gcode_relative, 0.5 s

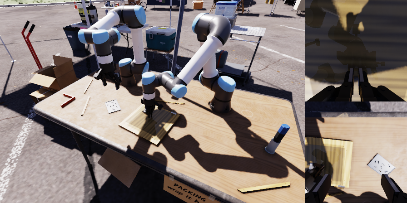R 537 -165 296, 1 1 -100, 0 -100 -1, 85. L 431 24 63, 0 0 -100, 99 -11 0, 7. Camera 1122 430 773, -70 -39 -60, -47 88 -3

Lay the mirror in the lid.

T1 G91 G1 X0.1 Y0.1 Z0.0
T2 G91 G1 X0.3 Y-0.3 Z-4.1 A0.0 B0.0 C0.0 S0.5
